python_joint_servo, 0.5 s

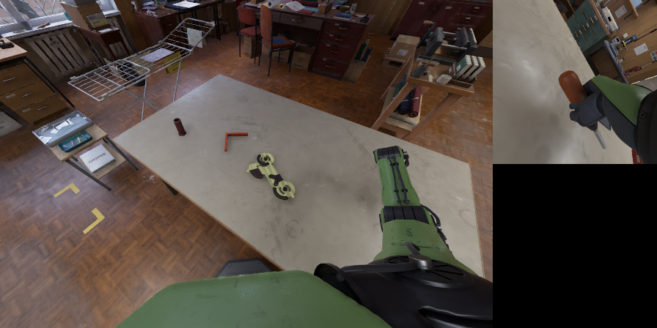R joints 26 44 50 -98 79, 364 -626 807, -28 12 -95, -38 -92 0, 1, tips 15 45 122, 23 62 123, 6 60 123, -10 45 57. Torso joints 710. Base. Head -5 54. Camera 123 -8 1456, 59 -5 -81, -9 -100 0
arm.servo_j([0.450, 0.761, 0.870, -1.707, 1.378])
arm.gripper.move(0.001)
arm.move_thumb(0.015, 0.045, 0.122)
arm.move_index(0.023, 0.062, 0.123)
arm.move_middle(0.006, 0.060, 0.123)
arm.move_ring(-0.010, 0.045, 0.057)
torso.move(0.710)
base.move(0.000, 0.000, 0.000)
head.move(-0.086, 0.941)

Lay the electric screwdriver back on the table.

arm.servo_j([0.446, 0.752, 0.761, -1.604, 1.408])
arm.gripper.move(0.000)
arm.move_thumb(0.014, 0.064, 0.113)
arm.move_index(0.023, 0.058, 0.122)
arm.move_middle(0.006, 0.052, 0.119)
arm.move_ring(-0.010, 0.044, 0.057)
